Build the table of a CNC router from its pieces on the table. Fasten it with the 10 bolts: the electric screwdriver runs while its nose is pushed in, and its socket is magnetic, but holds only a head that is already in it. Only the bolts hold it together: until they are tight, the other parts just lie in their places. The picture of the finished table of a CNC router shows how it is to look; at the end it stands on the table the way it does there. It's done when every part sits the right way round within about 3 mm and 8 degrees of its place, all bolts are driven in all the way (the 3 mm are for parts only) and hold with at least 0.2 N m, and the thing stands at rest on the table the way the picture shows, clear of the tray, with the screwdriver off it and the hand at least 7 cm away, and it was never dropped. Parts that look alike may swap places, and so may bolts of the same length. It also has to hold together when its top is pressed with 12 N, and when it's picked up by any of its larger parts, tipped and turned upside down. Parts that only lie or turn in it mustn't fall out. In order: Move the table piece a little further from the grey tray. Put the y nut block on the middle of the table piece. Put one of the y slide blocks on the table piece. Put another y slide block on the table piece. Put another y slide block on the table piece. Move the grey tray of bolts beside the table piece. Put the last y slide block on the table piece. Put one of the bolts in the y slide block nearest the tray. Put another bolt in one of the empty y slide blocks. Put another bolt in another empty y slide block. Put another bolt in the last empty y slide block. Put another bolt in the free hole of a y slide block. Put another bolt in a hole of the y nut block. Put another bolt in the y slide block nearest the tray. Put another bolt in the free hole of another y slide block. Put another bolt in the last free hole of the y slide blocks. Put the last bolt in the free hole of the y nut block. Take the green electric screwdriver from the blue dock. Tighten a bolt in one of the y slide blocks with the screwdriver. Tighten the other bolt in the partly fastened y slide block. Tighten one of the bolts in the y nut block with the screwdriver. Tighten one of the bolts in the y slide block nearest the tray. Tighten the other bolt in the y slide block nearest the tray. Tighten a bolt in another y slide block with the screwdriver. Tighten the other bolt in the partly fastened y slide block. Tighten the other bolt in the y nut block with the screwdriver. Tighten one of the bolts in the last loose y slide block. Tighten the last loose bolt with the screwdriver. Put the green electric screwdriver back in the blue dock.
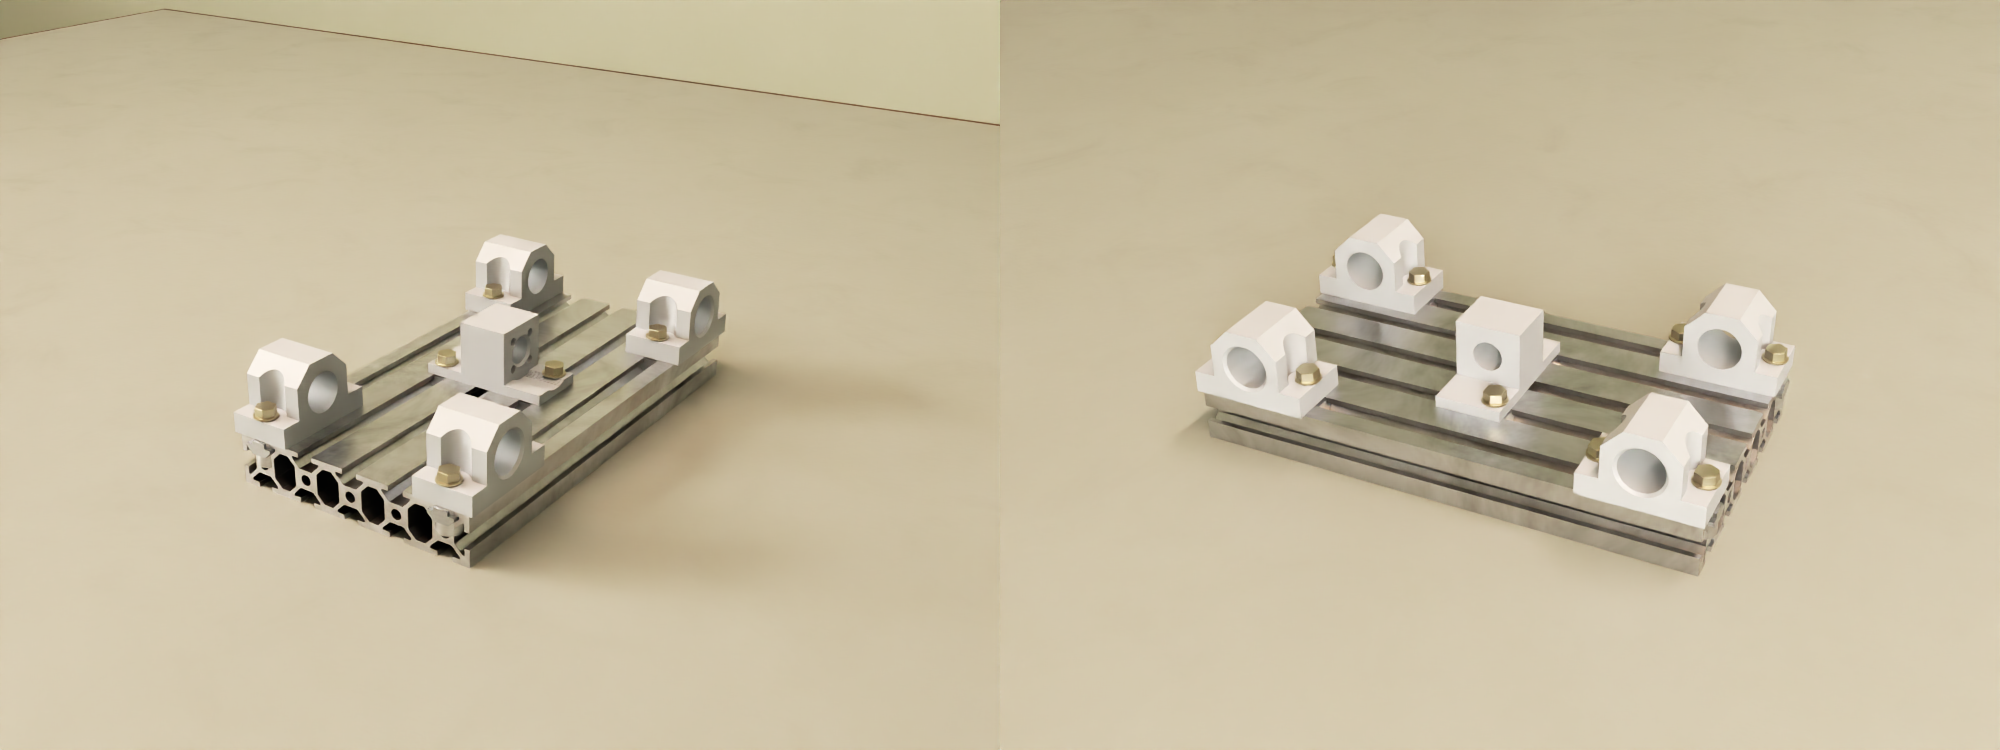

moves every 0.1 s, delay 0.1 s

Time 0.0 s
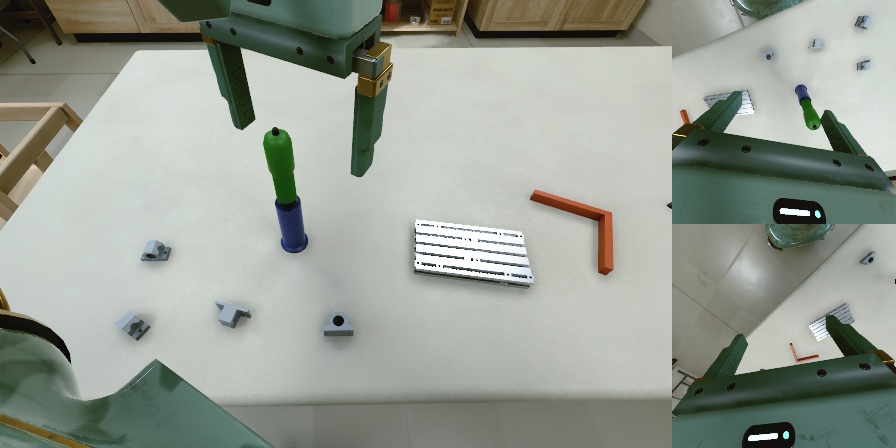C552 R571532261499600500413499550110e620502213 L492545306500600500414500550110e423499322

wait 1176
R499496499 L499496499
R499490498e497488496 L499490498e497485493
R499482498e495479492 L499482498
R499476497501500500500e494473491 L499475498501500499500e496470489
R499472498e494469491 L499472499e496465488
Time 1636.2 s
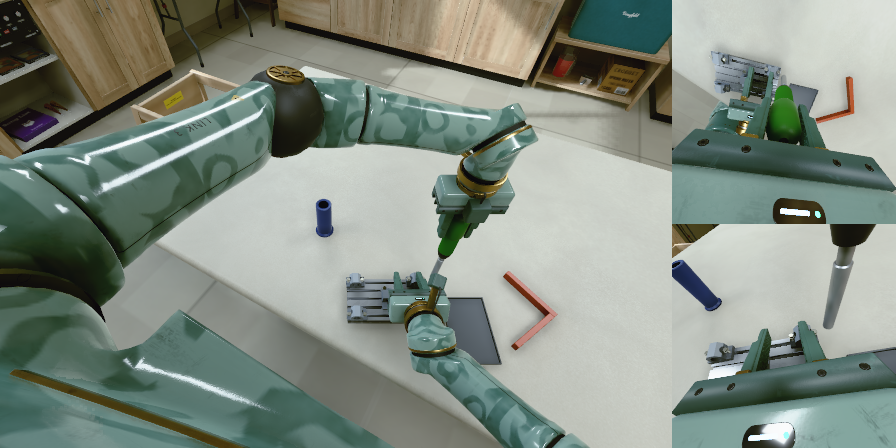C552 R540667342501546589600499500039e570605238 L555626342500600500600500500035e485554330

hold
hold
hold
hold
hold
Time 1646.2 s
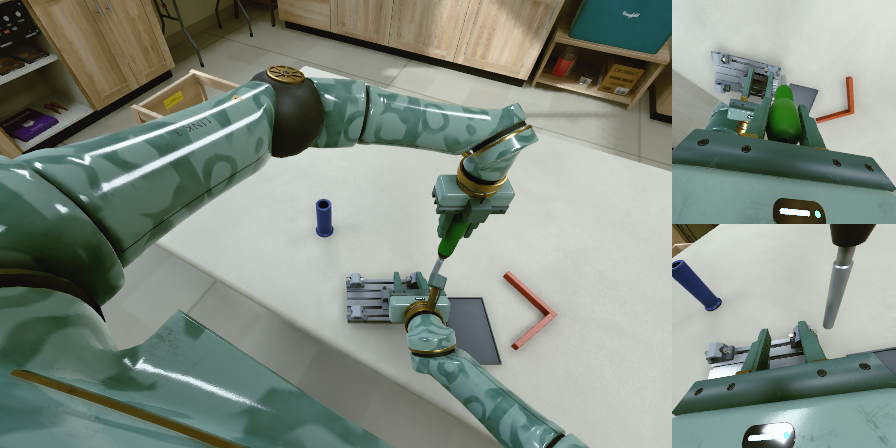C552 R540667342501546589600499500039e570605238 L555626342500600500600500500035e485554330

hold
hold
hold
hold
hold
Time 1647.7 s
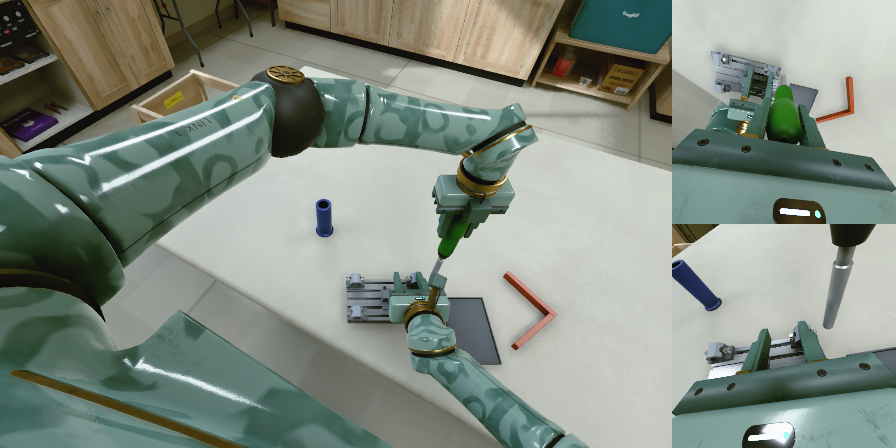C552 R540667342501546589600499500039e570605238 L555626342500600500600500500035e485554330

hold
hold
hold
hold
hold
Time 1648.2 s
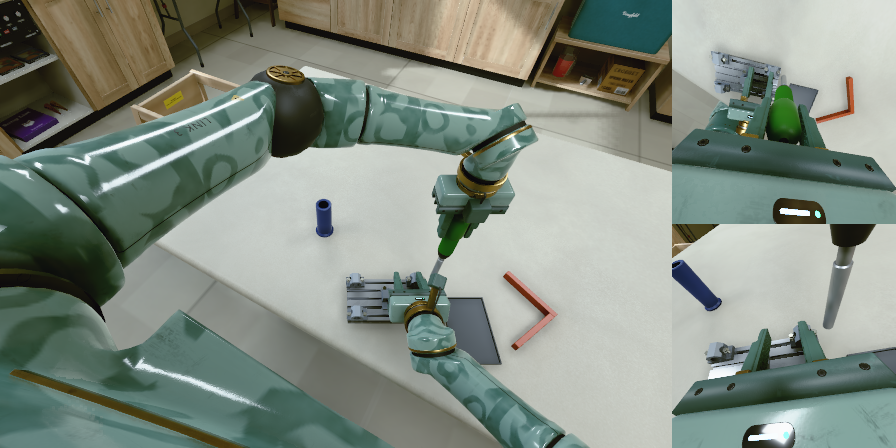C552 R540667342501546589600499500039e570605238 L555626342500600500600500500035e485554330

hold
hold
hold
hold
hold
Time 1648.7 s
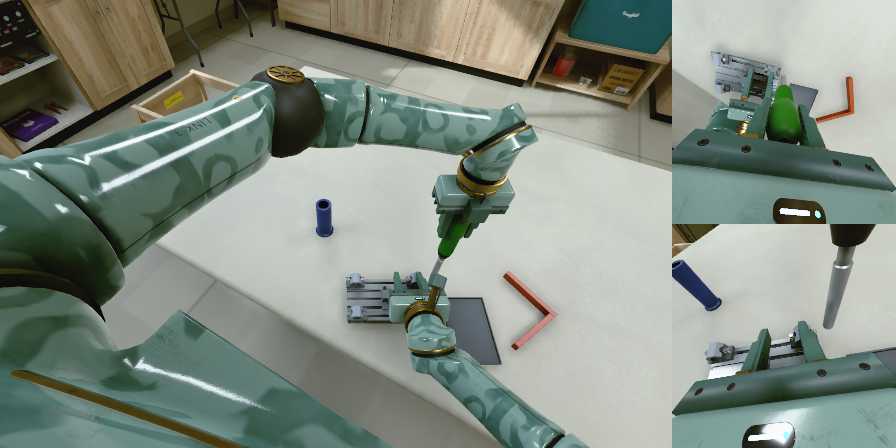C552 R540667342501546589600499500039e570605238 L555626342500600500600500500035e485554330

hold
hold
hold
hold
hold
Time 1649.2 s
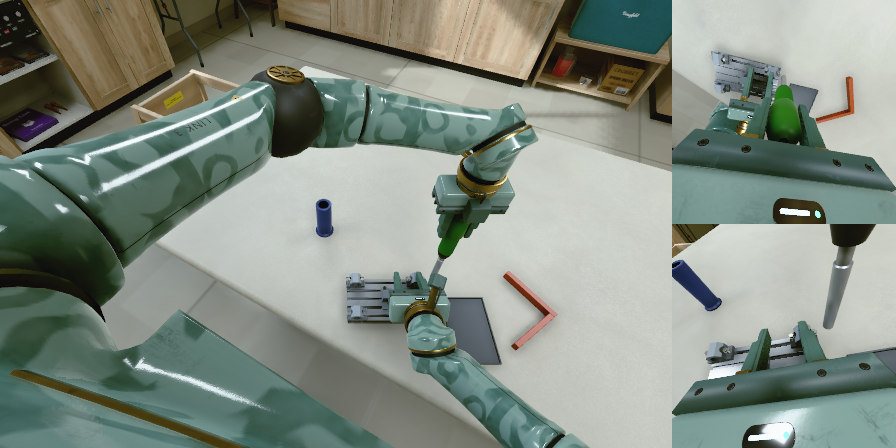C552 R540667342501546589600499500039e570605238 L555626342500600500600500500035e485554330

hold
hold
hold
hold
hold
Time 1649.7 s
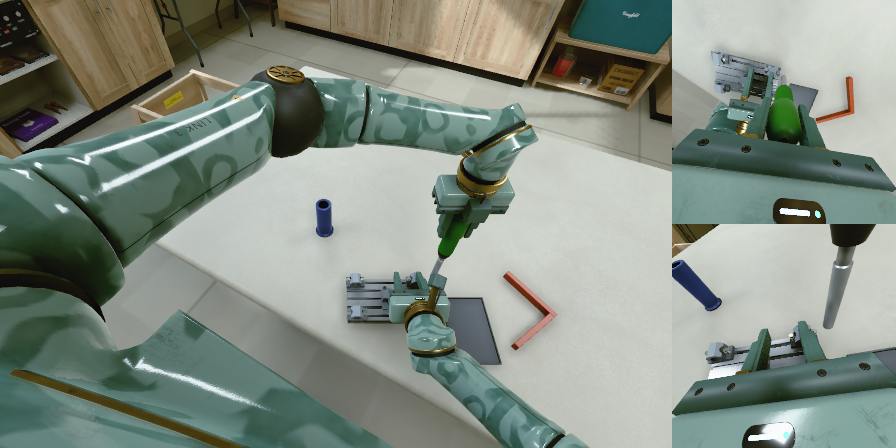C552 R540667342501546589600499500039e570605238 L555626342500600500600500500035e485554330

hold
hold
hold
hold
hold
hold
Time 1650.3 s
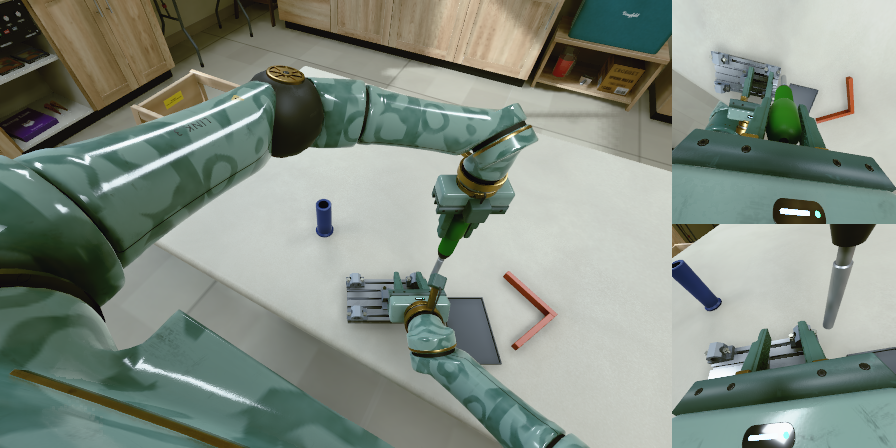C552 R540667342501546589600499500039e570605238 L555626342500600500600500500035e485554330

hold
hold
hold
hold
hold
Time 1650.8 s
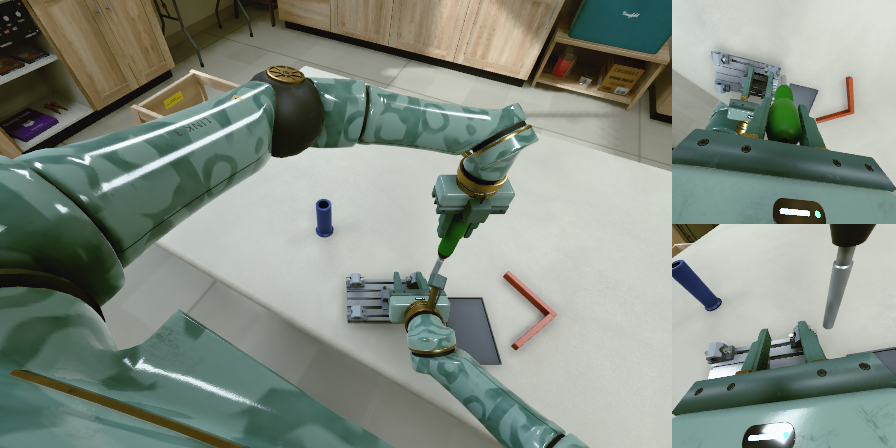C552 R540667342501546589600499500039e570605238 L555626342500600500600500500035e485554330

hold
hold
hold
hold
hold
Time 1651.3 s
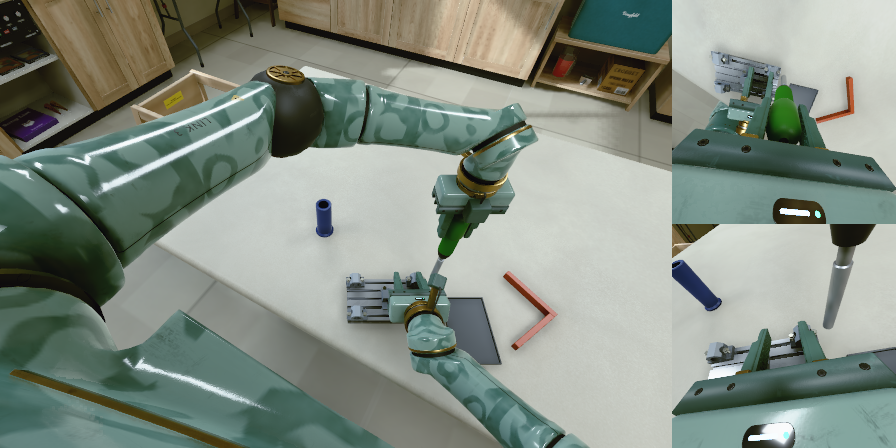C552 R540667342501546589600499500039e570605238 L555626342500600500600500500035e485554330

hold
hold
hold
hold
hold
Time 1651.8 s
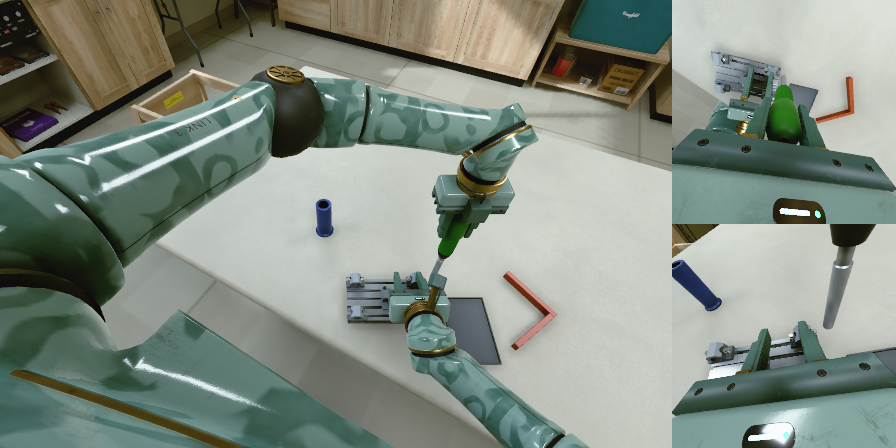C552 R540667342501546589600499500039e570605238 L555626342500600500600500500035e485554330

hold
hold
hold
hold
hold
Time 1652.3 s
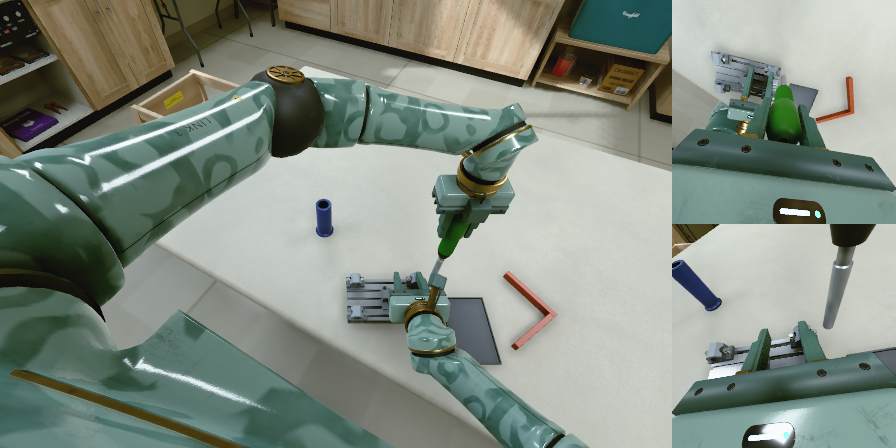C552 R540667342501546589600499500039e570605238 L555626342500600500600500500035e485554330

hold
hold
hold
hold
hold
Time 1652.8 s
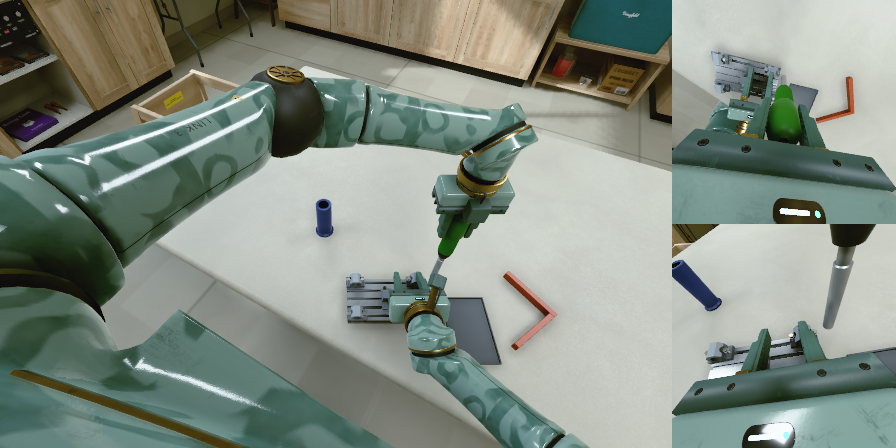C552 R540667342501546589600499500039e570605238 L555626342500600500600500500035e485554330

hold
hold
hold
hold
hold
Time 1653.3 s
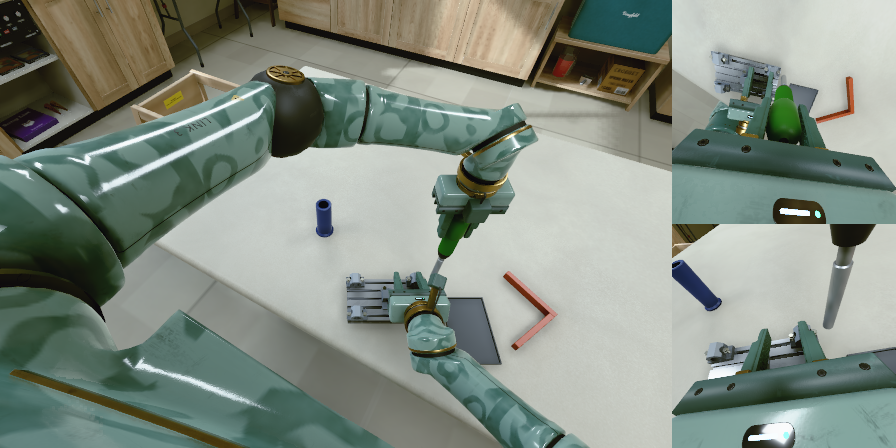C552 R540667342501546589600499500039e570605238 L555626342500600500600500500035e485554330

hold
hold
hold
hold
hold
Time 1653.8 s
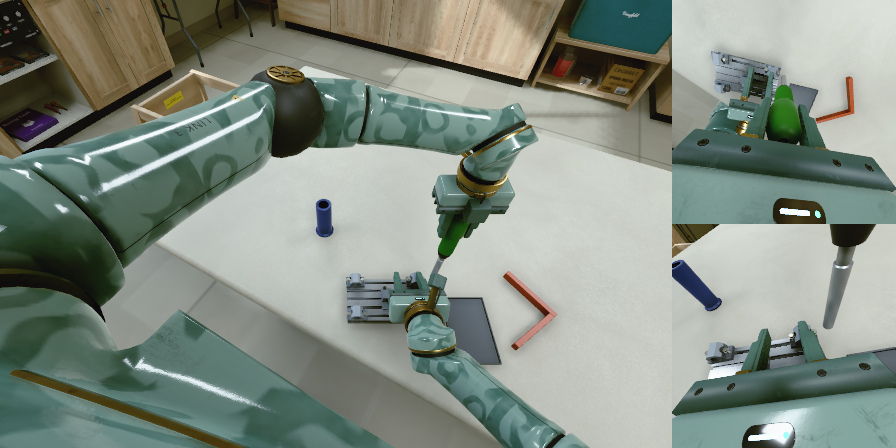C552 R540667342501546589600499500039e570605238 L555626342500600500600500500035e485554330

hold
hold
hold
hold
hold
hold
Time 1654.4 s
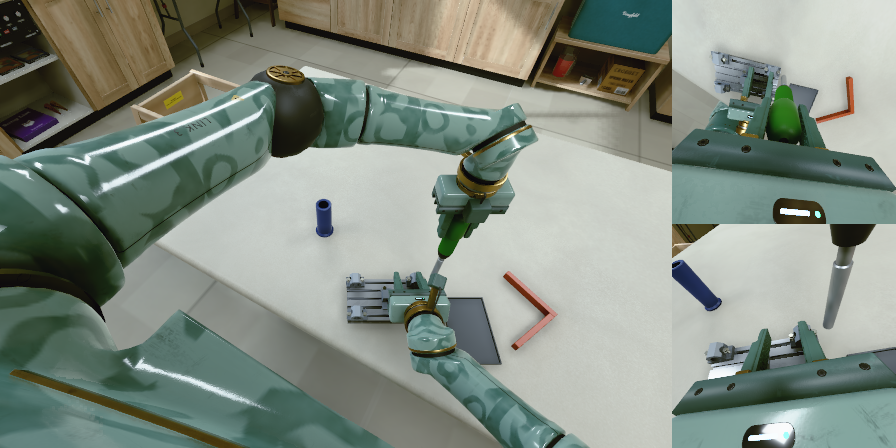C552 R540667342501546589600499500039e570605238 L555626342500600500600500500035e485554330

hold
hold
hold
hold
hold
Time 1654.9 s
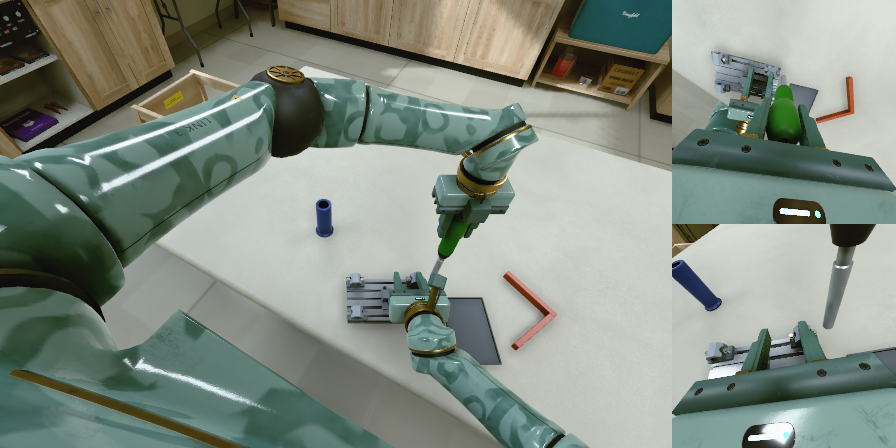C552 R540667342501546589600499500039e570605238 L555626342500600500600500500035e485554330

hold
hold
hold
hold
hold
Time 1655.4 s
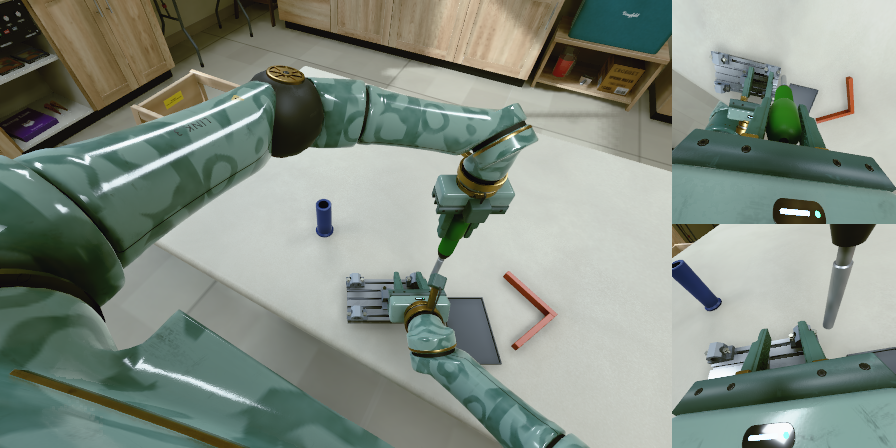C552 R540667342501546589600499500039e570605238 L555626342500600500600500500035e485554330

hold
hold
hold
hold
hold
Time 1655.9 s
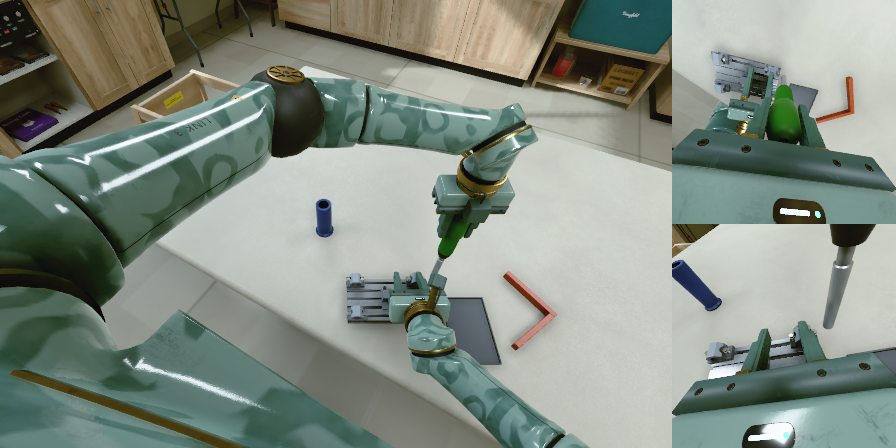C552 R540667342501546589600499500039e570605238 L555626342500600500600500500035e485554330

hold
hold
hold
hold
hold
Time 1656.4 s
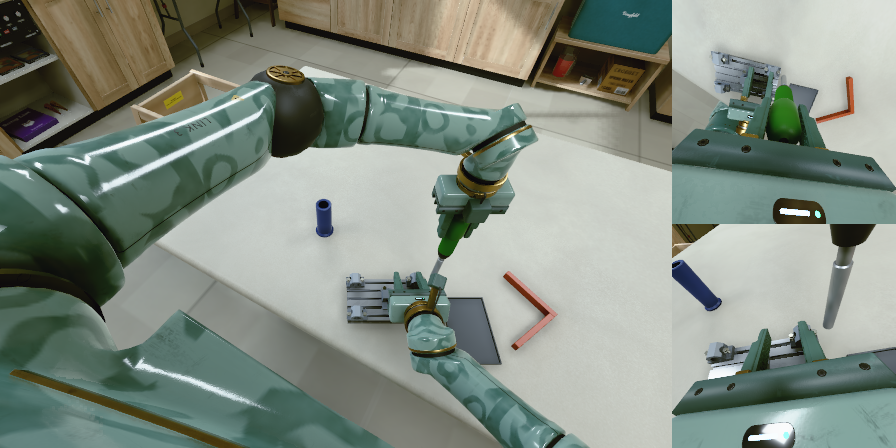C552 R540667342501546589600499500039e570605238 L555626342500600500600500500035e485554330

hold
hold
hold
hold
hold
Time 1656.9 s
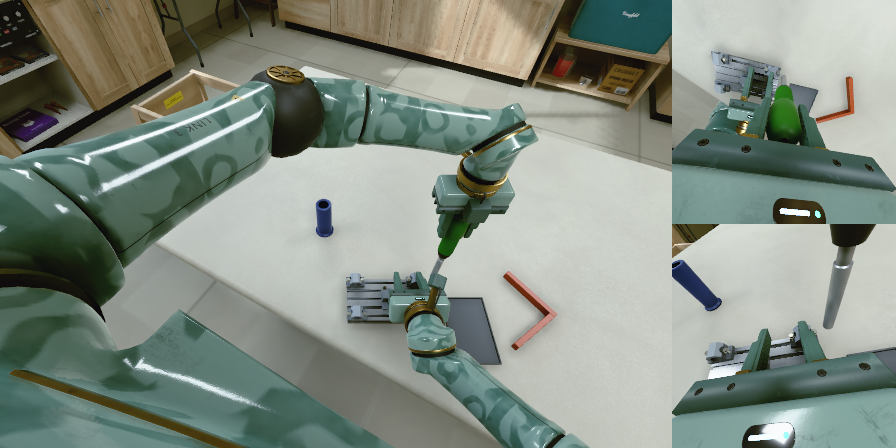C552 R540667342501546589600499500039e570605238 L555626342500600500600500500035e485554330

hold
hold
hold
hold
hold
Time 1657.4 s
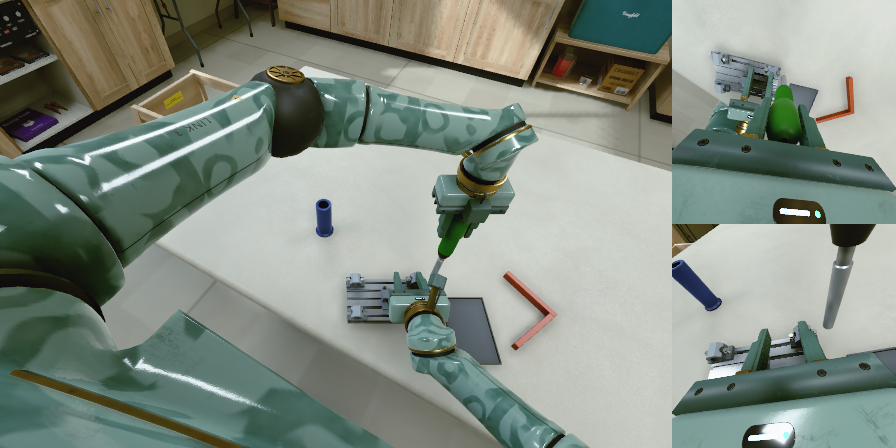C552 R540667342501546589600499500039e570605238 L555626342500600500600500500035e485554330

hold
hold
hold
hold
hold
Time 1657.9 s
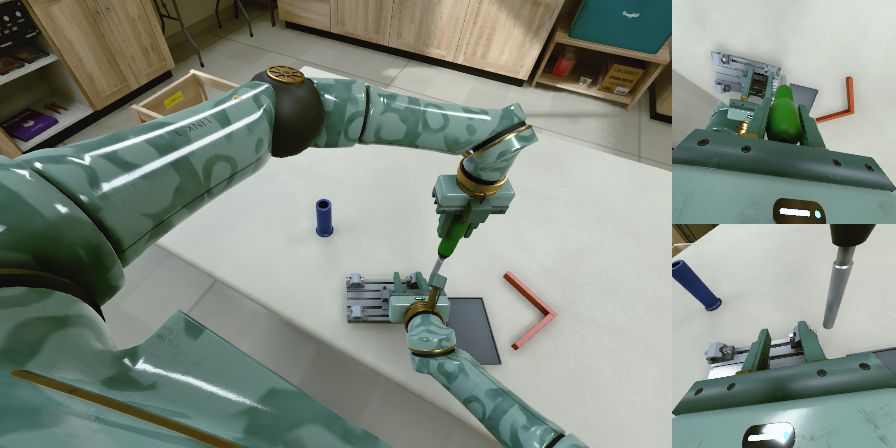C552 R540667342501546589600499500039e570605238 L555626342500600500600500500035e485554330

hold
hold
hold
hold
hold
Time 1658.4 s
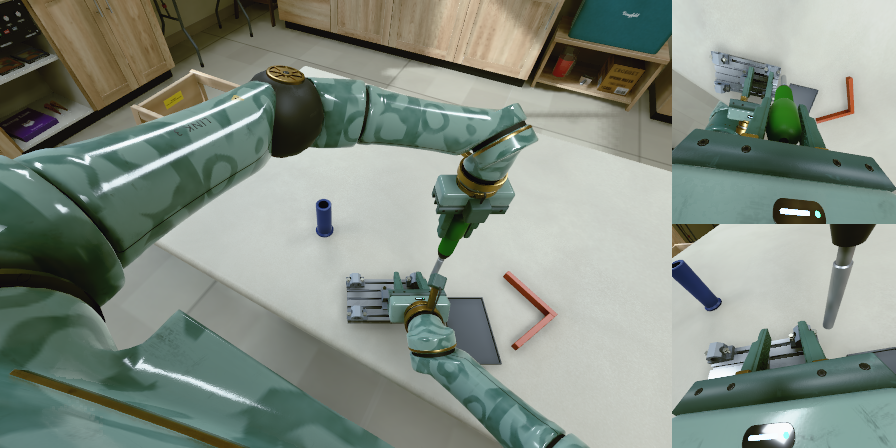C552 R540667342501546589600499500039e570605238 L555626342500600500600500500035e485554330

hold
hold
hold
hold
hold
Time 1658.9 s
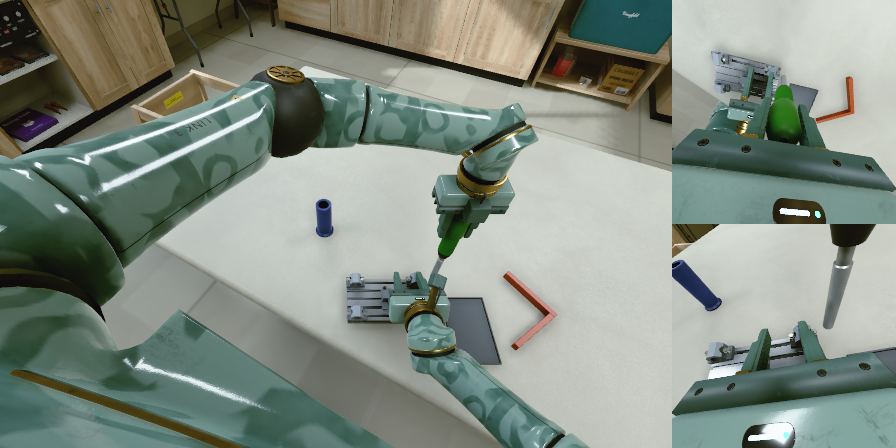C552 R540667342501546589600499500039e570605238 L555626342500600500600500500035e485554330

hold
hold
hold
hold
hold
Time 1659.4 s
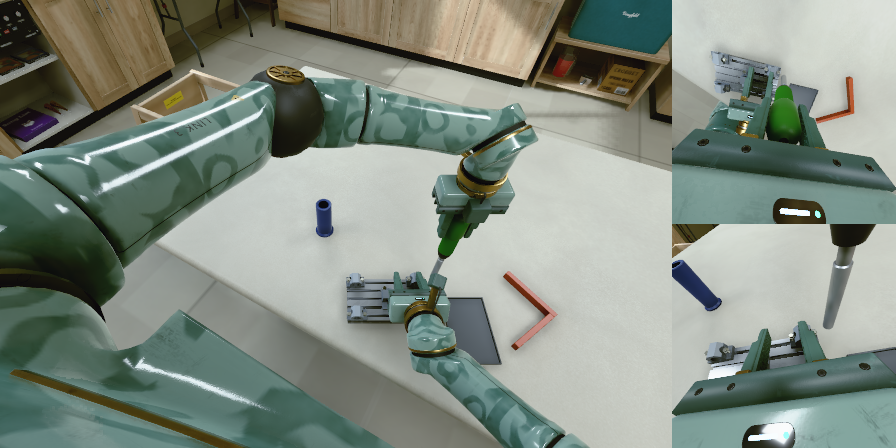C552 R540667342501546589600499500039e570605238 L555626342500600500600500500035e485554330

hold
hold
hold
hold
hold
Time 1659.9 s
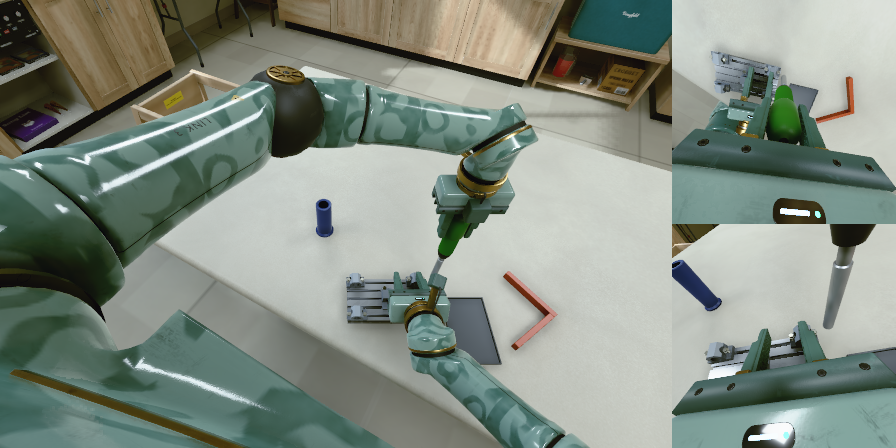C552 R540667342501546589600499500039e570605238 L555626342500600500600500500035e485554330

hold
hold
hold
hold
hold
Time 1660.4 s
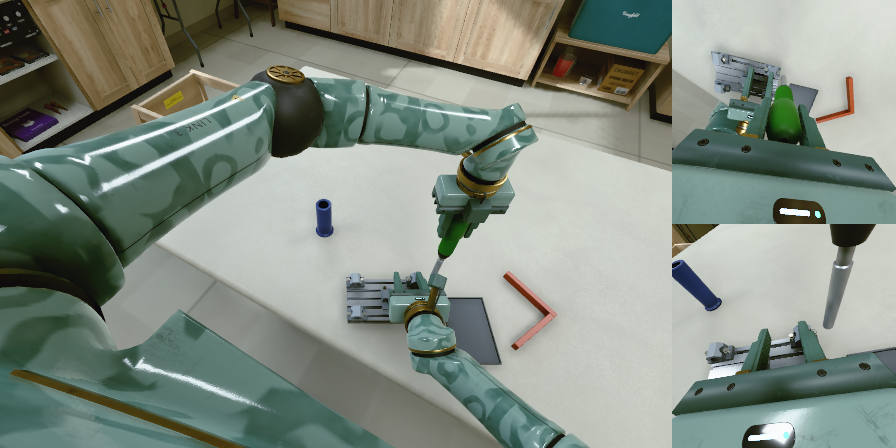C552 R540667342501546589600499500039e570605238 L555626342500600500600500500035e485554330

hold
hold
hold
hold
hold
